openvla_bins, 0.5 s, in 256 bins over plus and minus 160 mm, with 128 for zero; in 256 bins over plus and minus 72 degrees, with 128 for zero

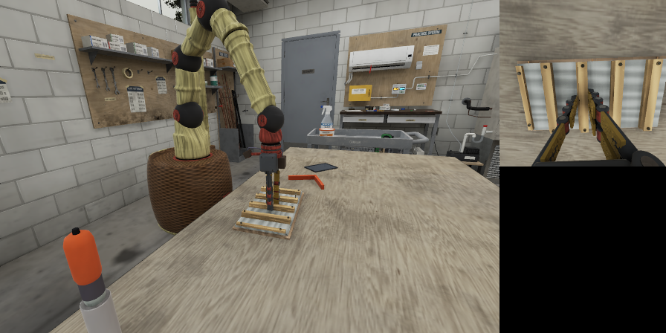R 74 122 763, 4 96 29, 33 -29 90, 21. Base. Camera 1141, -3 -95 -29

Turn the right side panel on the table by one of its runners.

134 129 125 127 103 120 1 128 128 128
